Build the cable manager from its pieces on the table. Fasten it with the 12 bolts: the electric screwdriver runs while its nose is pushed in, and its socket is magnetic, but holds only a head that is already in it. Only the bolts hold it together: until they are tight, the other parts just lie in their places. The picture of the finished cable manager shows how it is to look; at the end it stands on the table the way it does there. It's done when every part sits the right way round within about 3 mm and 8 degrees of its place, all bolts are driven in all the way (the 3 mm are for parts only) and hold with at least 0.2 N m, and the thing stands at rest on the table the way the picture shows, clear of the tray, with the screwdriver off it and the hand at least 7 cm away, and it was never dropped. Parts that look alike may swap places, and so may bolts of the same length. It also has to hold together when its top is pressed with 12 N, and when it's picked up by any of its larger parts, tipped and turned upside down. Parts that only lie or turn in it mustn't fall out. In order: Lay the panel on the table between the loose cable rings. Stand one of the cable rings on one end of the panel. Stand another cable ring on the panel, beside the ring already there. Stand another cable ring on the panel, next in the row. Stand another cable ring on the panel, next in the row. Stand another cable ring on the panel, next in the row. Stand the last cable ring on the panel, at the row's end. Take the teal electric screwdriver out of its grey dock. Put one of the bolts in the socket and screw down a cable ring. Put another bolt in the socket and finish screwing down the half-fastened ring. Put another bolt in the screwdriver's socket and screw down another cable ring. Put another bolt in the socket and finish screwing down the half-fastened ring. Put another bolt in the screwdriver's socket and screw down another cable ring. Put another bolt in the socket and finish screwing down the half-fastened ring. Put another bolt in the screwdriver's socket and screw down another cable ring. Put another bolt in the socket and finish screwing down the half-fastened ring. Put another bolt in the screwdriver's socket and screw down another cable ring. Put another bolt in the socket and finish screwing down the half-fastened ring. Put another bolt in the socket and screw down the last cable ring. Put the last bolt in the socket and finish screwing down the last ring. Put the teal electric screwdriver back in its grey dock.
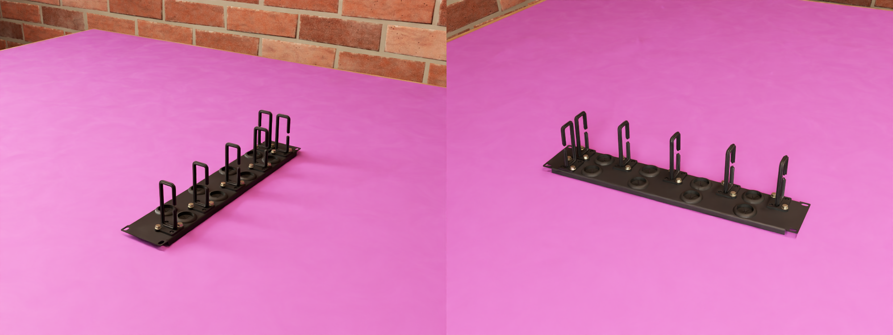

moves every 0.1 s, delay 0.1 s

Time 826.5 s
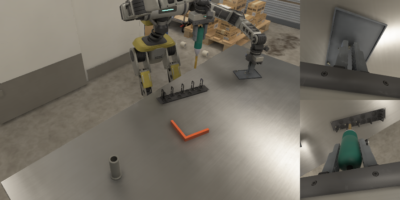C538 R562622521500600500409500460036e495589538 L661703577500600499520499402009e645643648

L500503500
L500502500
hold
hold
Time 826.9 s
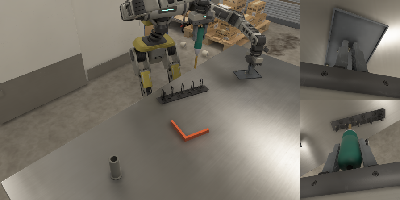C538 R562622521500600500409500460036e495589538 L661704577500600499520499402009e645644648

L500500500500500500491
hold
hold
hold
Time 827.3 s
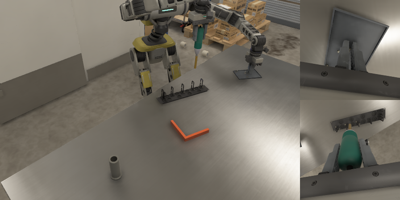C538 R562622521500600500409500460036e495589538 L661705577500600499520499402006e644644648

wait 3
L501499500
L502499499
L503500498
L504500497
L504500497
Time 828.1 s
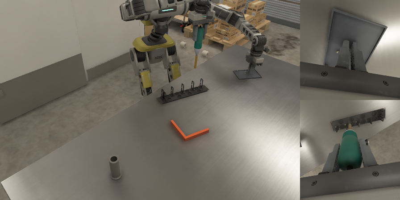C538 R562622521500600500409500460036e495589538 L661704577500600499520499402006e644644647

L504499498
L503500499
L502500499
hold
